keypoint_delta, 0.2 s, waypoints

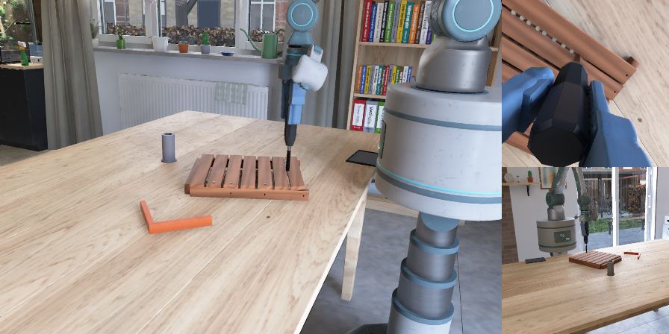R 114 218 1049, -3 100 -1, 28 -1 -96, 29. Base. Camera 405, 1 32 95, 100 -3 0

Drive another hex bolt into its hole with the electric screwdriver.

R499490500508500472492500527 B500500500
